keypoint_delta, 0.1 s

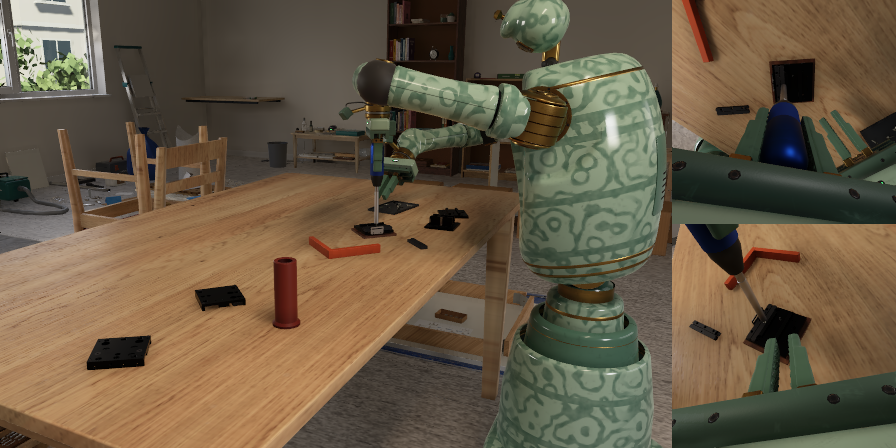R 125 337 1642, -45 59 -67, -83 1 56, 12. L 103 245 1552, 0 100 -1, -4 1 100, 34. Base. Camera 427, 0 25 97, 100 0 0

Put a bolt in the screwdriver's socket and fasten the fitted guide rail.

R500500500 L501501498500499468497500536
